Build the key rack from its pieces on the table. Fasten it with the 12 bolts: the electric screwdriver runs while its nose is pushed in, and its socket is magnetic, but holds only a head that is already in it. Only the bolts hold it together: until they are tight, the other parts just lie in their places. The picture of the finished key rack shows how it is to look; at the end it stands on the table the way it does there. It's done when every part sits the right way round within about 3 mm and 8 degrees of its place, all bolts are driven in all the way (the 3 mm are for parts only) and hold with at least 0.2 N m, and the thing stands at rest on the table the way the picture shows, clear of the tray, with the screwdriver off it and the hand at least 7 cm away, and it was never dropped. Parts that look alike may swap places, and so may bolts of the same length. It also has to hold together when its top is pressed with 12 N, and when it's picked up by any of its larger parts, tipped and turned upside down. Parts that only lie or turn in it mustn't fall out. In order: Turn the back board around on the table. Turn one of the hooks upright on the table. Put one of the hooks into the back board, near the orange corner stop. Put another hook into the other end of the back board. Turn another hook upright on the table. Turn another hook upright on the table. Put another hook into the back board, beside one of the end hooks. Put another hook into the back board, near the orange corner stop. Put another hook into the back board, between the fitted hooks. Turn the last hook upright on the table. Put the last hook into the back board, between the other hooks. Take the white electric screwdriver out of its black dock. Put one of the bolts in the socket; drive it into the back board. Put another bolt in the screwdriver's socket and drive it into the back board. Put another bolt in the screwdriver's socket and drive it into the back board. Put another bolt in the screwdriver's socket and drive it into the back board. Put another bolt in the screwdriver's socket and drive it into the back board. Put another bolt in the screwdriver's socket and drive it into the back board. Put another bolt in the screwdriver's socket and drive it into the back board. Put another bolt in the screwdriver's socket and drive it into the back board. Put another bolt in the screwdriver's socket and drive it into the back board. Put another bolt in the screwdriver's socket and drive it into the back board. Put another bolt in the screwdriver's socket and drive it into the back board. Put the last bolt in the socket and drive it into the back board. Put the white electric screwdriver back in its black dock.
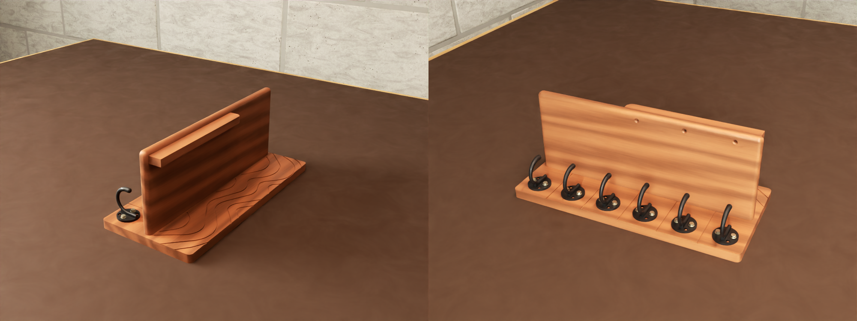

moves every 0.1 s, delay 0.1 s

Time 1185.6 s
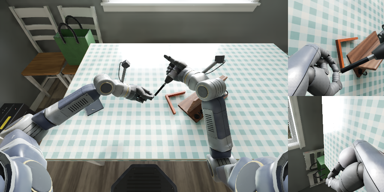C553 R527583366426479564530575559000t516522624i521527614m506540574r490538574l478537572e573628264 L513613334590531468496435425000t517461606i520448608m507456567r490459559l479460554e401598288 E500553

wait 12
Rt508526492
hold
hold
hold
hold
hold
hold
hold
hold
hold
hold
L500500499
Lt500499499i500501500
Lt500501500i500499500
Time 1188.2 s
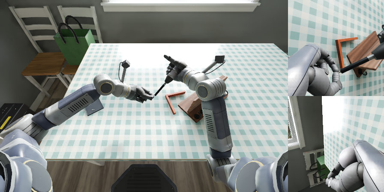C553 R527583366426479564530575559000t516521624i521527614m506540574r490538574l478537572e573628264 L513613334590531468496435424000t517461606i519448608m507456567r490459559l479460554e401598288 E500553

Lt500502500i500498500
Lt500503500i500496500
Lt500509500i499490500m500500503r500500502l500500502
Lt500506500i498490500m500501505r500502503l500501504
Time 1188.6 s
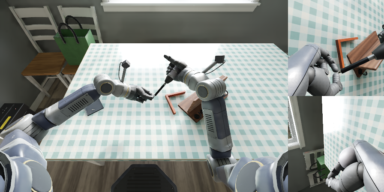C553 R527583366426479564530575559000t516521624i521527614m506540574r490538574l478537572e573628264 L513614334590531468496435425000t517464606i519445608m507456567r490459559l479460554e401599288 E500553

Lm500501505r500502503
Li499498500m500500504r500501503l501501503
R503496501 L497503496l500500502
R508492504 L491508492m500500502r500500502
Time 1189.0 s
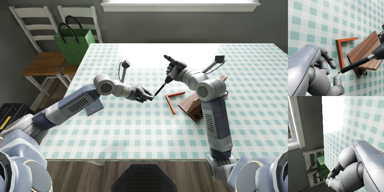C553 R527583366426479564530575559000t516521624i521527614m506540574r490538574l478537572e573628264 L512614334590531468496435424007t517469606i518437608m507456573r491461564l479461558e401599288 E500553

R513490501 L481511490501496504500l500500501
R518491492500499498500 L470511490504490508500r500499501
R523491484502497496500 L460510491505485513500r500499501e478496473
R525491480504494495500 L455510493505481517500
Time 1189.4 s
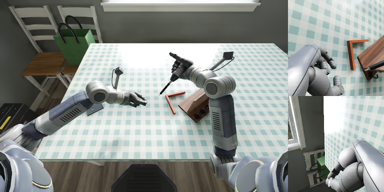C553 R534579365425480563531574560000t516521624i521527614m506540574r490538574l478537572e575626265 L502619330590539478509437422007t517469606i518437608m507457574r491460565l479461559e396600279 E500553

R526493480506491493500 L453511497505478520500
R526496482508489491500e510500485 L452511500503476521500e490493490
R525497483509488491500 L452511502501476521500
R523498481510488490500 L452511503500476522500e498491509
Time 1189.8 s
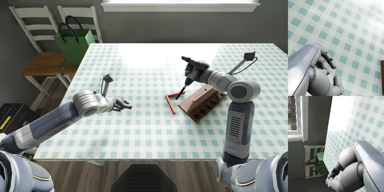C553 R544577357415483550529564571000t516521624i521527614m506540574r490538574l478537572e578627260 L481625331576564510550450429007t517469606i518437608m507457574r491460566l479461560e389598271 E500553

R523499479512487490500 L451511503498475522500
R524500478513486491500 L451510504496475522500e505491522
R524503477514485491500 L452512504493475522500
R524507475515484491500 L453513505491475521500e510493525
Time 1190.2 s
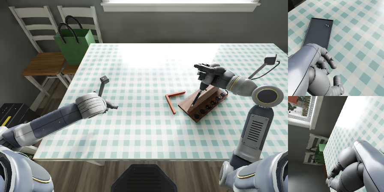C553 R554577347405488529521545587000t516521624i521527614m506540574r490538574l478537572e581627255 L459630334545584529585470456007t517469606i518437608m507457574r491460566l479461560e389595275 E500553

R526511475516484491500 L454516506489475520500
R527514475517483492500 L455519506488475519500
R526517478518483493500 L461520504488478516500e512499517
R524520482518483494500 L469519502490483512500e507493515
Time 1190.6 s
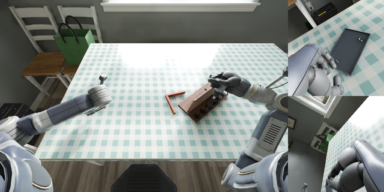C553 R566583335400495504503520598000t516521624i521527614m506540574r490538574l478537572e582627252 L438638336509597524600492494007t517469606i518437608m507457574r491460566l479461560e393593284 E500553

R513520493515486496500 L482518500494490508500
R500517505510490498500 L493516499497496503500e504500505
R493518509505495498500 L499511499
R494521505502498498500i503485487
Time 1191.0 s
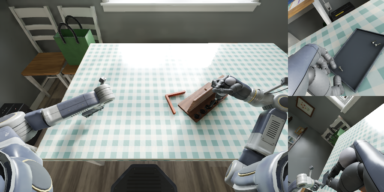C553 R570591333401500486486501599000t516521624i521527614m506540574r490538574l478537572e585625255 L431646336497599517600502507007t517469606i518437608m507457574r491460566l479461560e395592287 E500553

R497520501
R499517499t507527492
R499511499t507525493i504484485
L500500499
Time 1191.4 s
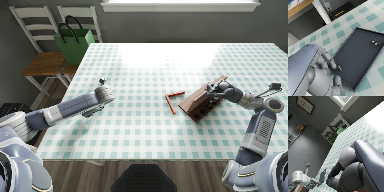C553 R569600334401501485485500599000t515522624i521528614m506540574r490538574l478537572e583626255 L431646336497599517600501506007t517469606i518437608m507457574r491460566l479461560e396592287 E500553

hold
Rt508526493
Ri503485486
hold
R500499499501500499500
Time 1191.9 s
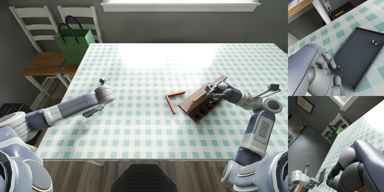C553 R569601335401501485485500599000t515522624i521527614m506540574r490538574l478537572e583626255 L431647336498599517600501506007t517469606i518437608m507457574r491460566l479461560e396593287 E500553

hold
hold
Rt509526493
hold
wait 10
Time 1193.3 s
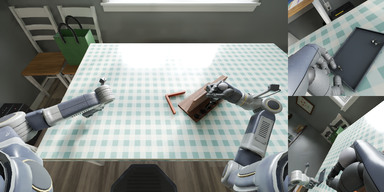C553 R569601335401501485485500599000t515521624i521527614m506540574r490538574l478537572e583626255 L431647336498599517600501506007t517469606i518437608m507457574r491460566l479461560e396593287 E500553

hold
hold
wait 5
Rt509527492
hold
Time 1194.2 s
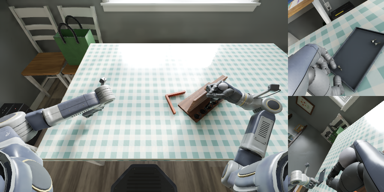C553 R569601335401501485485500599000t515521624i521527614m506540574r490538574l478537572e583626255 L431647336498599517600501506007t517469606i518437608m507457574r491460566l479461560e396593287 E500553

hold
hold
hold
hold
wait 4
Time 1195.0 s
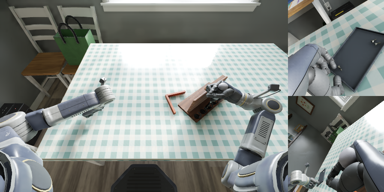C553 R569601335401501485485500599000t515521624i521527614m506540574r490538574l478537572e583626255 L431647336498599517600501506007t517469606i518437608m507457574r491460566l479461560e396593287 E500553

hold
hold
hold
hold
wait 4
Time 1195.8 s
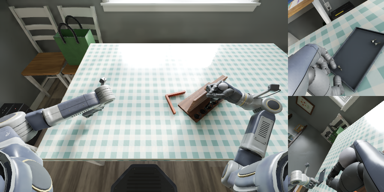C553 R569601335401501485485500599000t515521624i521527614m506540574r490538574l478537572e583626255 L431647336498599517600501506007t517469606i518437608m507457574r491460566l479461560e396593287 E500553

hold
hold
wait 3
Ri503486487
R499499498 L500500499500499500500
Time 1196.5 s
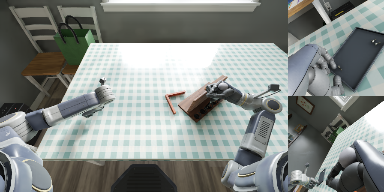C553 R569601335401501485485500599000t515521624i521527614m506540574r490538574l478537572e583626255 L431647336498599517600501506007t517469606i518437608m507457574r491460566l479461560e396593287 E500553

R498500497 L501501497500498500500
R498501497 L501503497501498500500
R498500497 L500504498
R499500497 L499503498
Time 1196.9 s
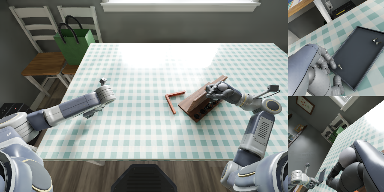C553 R569601334401501485485500599000t515521624i521527614m506540574r490538574l478537572e582626254 L431647336497598517600501508007t517469606i518437608m507457574r491460566l479461560e396593287 E500553

R500501497
R499501498 L499501501
R498501501 L498500503
R498500503 L498500504
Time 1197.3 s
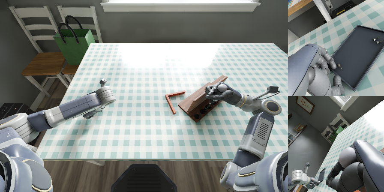C553 R569602333401501485485500599000t515521624i521527614m506540574r490538574l478537572e581627254 L431648336497598517600501509007t517469606i518437608m507457574r491460566l479461560e396594287 E500553

R499499503e505497500 L497501504
R500498499 L498502503
R502498495 L498502502t501501501
R501499495 L498502503t501501502
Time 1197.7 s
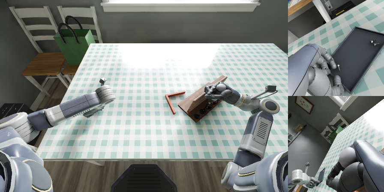C553 R568602334401501485485500599000t515521624i521527614m506540574r490538574l478537572e582626254 L430649338497598517600501508007t517468605i518437608m507457574r491460566l479461560e396594288 E500553

R501499498 L499503505
R500499501 L500504505
R498499503 L501502504
R497499502 L502502504t500502501
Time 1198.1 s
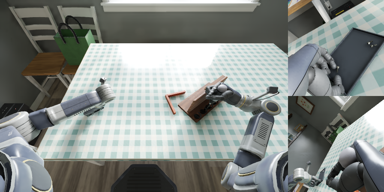C553 R569602334401501485485500599000t515521624i521527614m506540574r490538574l478537572e582626253 L430649340497598517600501509007t518468606i518437608m507457574r491460566l479461560e397594288 E500553

R498498500500500499500 L502501505
R499498497
R501500495 L496500500
R501500495 L495500499t500499500i500502499
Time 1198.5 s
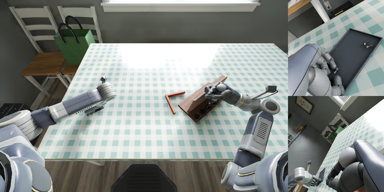C553 R568602334401501485485500599000t515521624i521527614m506540574r490538574l478537572e582626254 L430649342497598517600501509007t517469606i518437608m507457574r491460566l479461560e398593290 E500553

R500499499 Lt501496498i501504498m500500498r499500498l500500498
R499500501 L499501499t500496498m500500497r500500497
R500499498 L500499499t500497499m500500497r500500497l501500497
R500498497 Li500501500m500500497r500500497
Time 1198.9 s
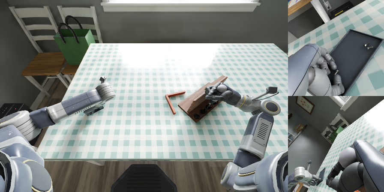C553 R569603333401501485485500599000t515521624i521527614m506540574r490538574l478537572e582627253 L429649342497598517600501509004t518467606i518439607m507457573r490460565l479461558e397593289 E500553

Li500501500m500500497r500500497l501499498
Lt500499500i500501500m500500497r500499498l500499498
Lt500499500i500501500m500500497r500499498
Lt500502501i500498501m499500506r500500502l500502503
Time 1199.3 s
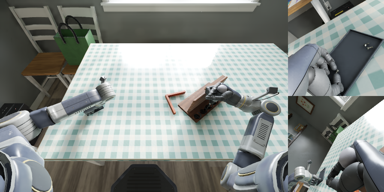C553 R569603333401501485485500599000t515521624i521527614m506540574r490538574l478537572e582627253 L430649342497598517600501509001t518465605i519441606m507457568r490460561l479460555e397593289 E500553

Ll500502503
Ll500501503
Lr500500502
Ll500500501
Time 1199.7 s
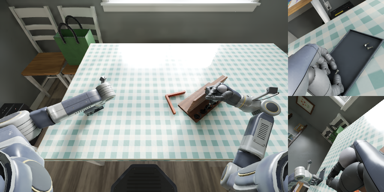C553 R569603333401501485485500599000t515521624i521527614m506540574r490538574l478537572e582627253 L430649342497598517600501509003t518466606i519440607m506457573r490460562l479462557e397593289 E500553

Lr500500502l500500501
Lr500500502l500499501
hold
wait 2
Rt510527492
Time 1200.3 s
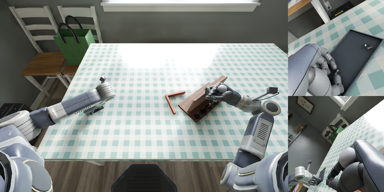C553 R569603333401501485485500599000t515521624i521527614m506540574r490538574l478537572e582627253 L430649342497598517600501509004t518467606i519439607m506457574r490460566l478461559e397593289 E500553

hold
hold
Rt509527492
hold
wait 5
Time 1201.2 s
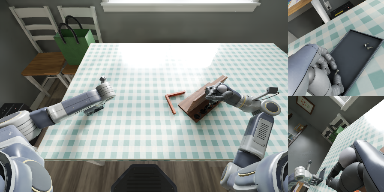C553 R569603333401501485485500599000t516521624i521527614m506540574r490538574l478537572e582627253 L430649342497598517600501509004t518467606i519439607m506457574r490460566l478461559e397593289 E500553

hold
hold
hold
hold
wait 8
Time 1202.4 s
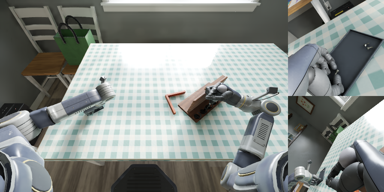C553 R569603333401501485485500599000t516521624i521526614m506540574r490538574l478537572e582627253 L430649342497598517600501509004t518467606i519439607m506457574r490460566l478461559e397593289 E500553

Rt508527492
hold
hold
hold
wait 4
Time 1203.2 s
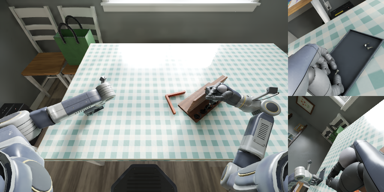C553 R569603333401501485485500599000t516521624i521527614m506540574r490538574l478537572e582627253 L430649342497598517600501509004t518467606i519439607m506457574r490460566l478461559e397593289 E500553

hold
hold
hold
hold
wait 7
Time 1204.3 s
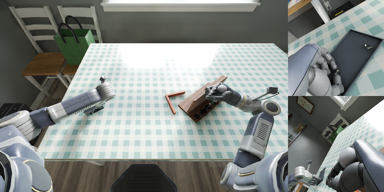C553 R569603333401501485485500599000t516521624i521527614m506540574r490538574l478537572e582627253 L430649342497598517600501509004t518467606i519439607m506457574r490460566l478461559e397593289 E500553

hold
hold
Lt500498500i500502500
R499497500499500499500 L500501499t500495500i500504500
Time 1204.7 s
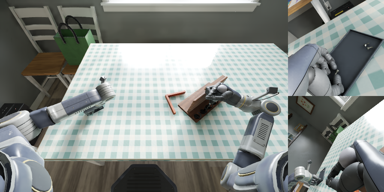C553 R569603333401501485485500599000t516521624i521527614m506540574r490538574l478537572e582627253 L430649342497598517600501509004t518467606i519439607m506457574r490460566l478461559e397593289 E500553

R499495501 L500502499i500504500
R499496500499500499500 Li500505500
R499499498 Li500505501
R498501499i503486488
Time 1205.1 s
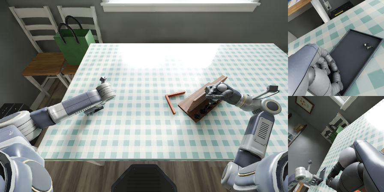C553 R568602334401501485485501599000t516521624i521527614m506540574r490538574l478537572e582626254 L430650342497598517600501509000t518462606i519444608m506457574r490460566l478461559e397594289 E500553

R497501502 Lt500499501i501504500
R498500503 Lt500497501
R500499502t508526493i503485486 Li500502500
R501500498 Lt500500499i500501499
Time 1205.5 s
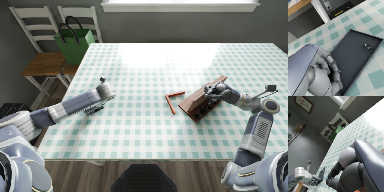C553 R568602334401502485485501599000t516522624i521528615m506540574r490538574l478537572e582626254 L430649342497598517600502509000t518461606i519448608m506457574r490460566l478461559e398594289 E500553

R502500495 Lt500499498i500504497m500500497r500500498l501500498
R503500495 Lr500500497
R503499498 Lt500498499m501500497l501500497
R500498501 L500501499i500503499m500500497r500500497
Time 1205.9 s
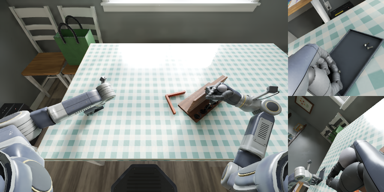C553 R569602333401501485485501599000t515521624i521527614m506540574r490538574l478537572e582626254 L430650342497598517600502509000t518461605i519448607m506457571r491460563l479461558e398593289 E500553

R497498503 Lm500500497l500500498
R497499501 Lm500500497r499499498l500500498
R497499499 Lm500500497r499499498l500499498
R499499496 Lm500499498
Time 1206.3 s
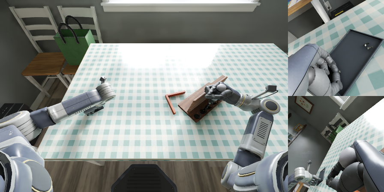C553 R568602334401501485485501599000t515521624i521527614m506540574r490538574l478537572e582626254 L429650342497598517600502509000t518461605i519448608m506457568r490459561l479460555e398594289 E500553

R500499494 Lr500499499
R501499496i503486487 Lr500499499
R500499500
R499500501
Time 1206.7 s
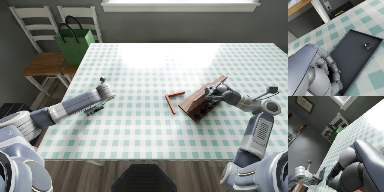C553 R568602333401501485485500599000t515521624i521527614m506540574r490538574l478537572e582627253 L429650342497598517600502509000t518461605i519448608m506456566r490458559l479460554e398593289 E500553

R499501500
hold
hold
hold
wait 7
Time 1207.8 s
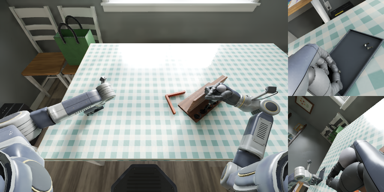C553 R568603334401501485485501599000t515521624i521527614m506540574r490538574l478537572e582627254 L429650342497598517600502509000t518461605i519448608m506456566r490458559l479460554e398593289 E500553

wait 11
Rt509527492
hold
hold
hold
hold
Lt500498500
hold
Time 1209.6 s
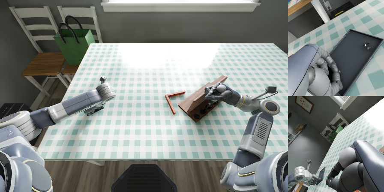C553 R568603334401501485485501599000t516521624i521527614m506540574r490538574l478537572e582627254 L429650342497598517600502509000t518461605i519448608m506456566r490458559l479460554e398593289 E500553

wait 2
Li501503498
hold
R500501500i503486488
R500503500
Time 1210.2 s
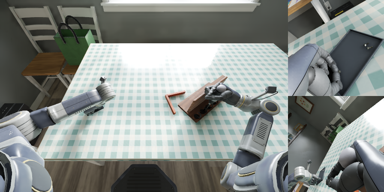C553 R568603334401501485485501599000t516521624i521527614m506540574r490538574l478537572e582627254 L429650342497598517600502509000t518461606i519448608m506456566r490458559l479460554e398593289 E500553

R499503499i503486487
R499504499
R500505499
R500506499
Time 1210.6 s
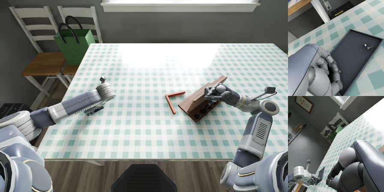C553 R568604334401502485485500599000t516522624i521527614m506540574r490538574l478537572e582627254 L430650342497598518600501509000t518461606i520448608m506456566r490458559l479460554e398594289 E500553

hold
R500504500
hold
R501504500
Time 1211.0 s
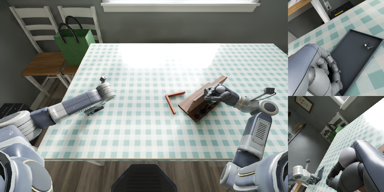C553 R568605334401503485485500599000t516522624i521527614m506540574r490538574l478537572e582627254 L430650342497598518600501509000t518461606i520448608m506456566r490458559l479460554e398594289 E500553

hold
R501504500
hold
hold
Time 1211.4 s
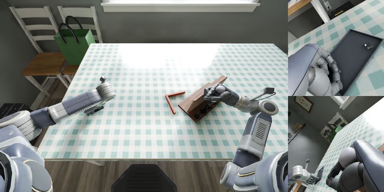C553 R568605334401503485485500599000t516522624i521527614m506540574r490538574l478537572e582627254 L430650342497598518600501509000t518461606i520448608m506456566r490458559l479460554e398594289 E500553

R501504499
hold
hold
hold
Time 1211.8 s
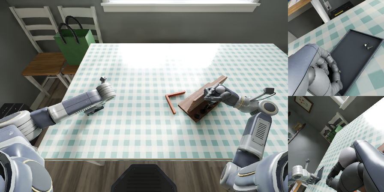C553 R568605334401503485485500599000t516522624i521527614m506540574r490538574l478537572e582627254 L430650342497598518600501509000t518461606i520448608m506456566r490458559l479460554e398594289 E500553

hold
R500504500
Ri503485487
hold
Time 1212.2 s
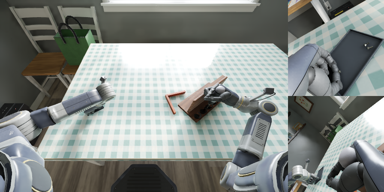C553 R568605334401503485485500599000t516522624i521527614m506540574r490538574l478537572e582627254 L430650342497598517600501509000t518461606i520448608m506456566r490458559l479460554e398594289 E500553

R501504500 L501500500
Rt508525493i504484486 L501500501
Ri504484485
L501501501
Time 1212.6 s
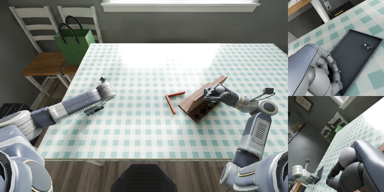C553 R568605334401503485485501599000t516522624i521528615m506540574r490538574l478537572e582627254 L430650342497598517600501509000t518461606i520448608m506456566r490458559l479460554e398594290 E500553

Lt501498499
Rt508526492i503485486
hold
R501503499
